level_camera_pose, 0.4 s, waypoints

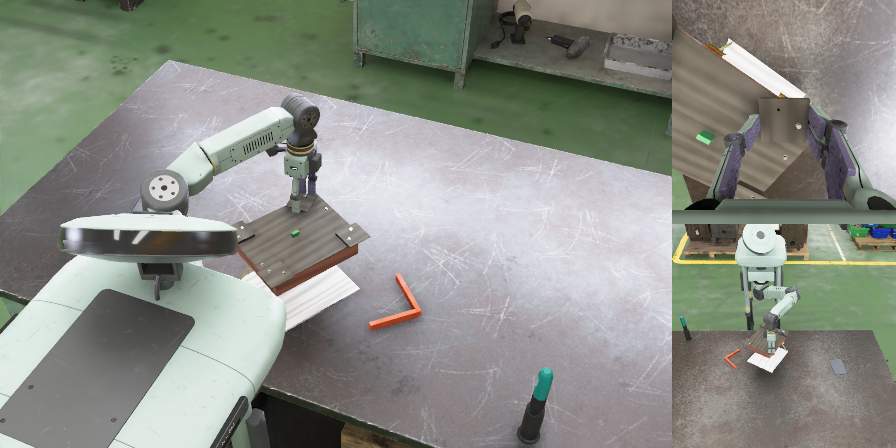R -100 1243 1403, -3 100 -3, 34 4 94, 58. Base. Camera 1448, -1 69 73, 100 1 0
R475811601497600497534504594058 B500500500

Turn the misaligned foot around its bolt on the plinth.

R475810601497600497532504594045
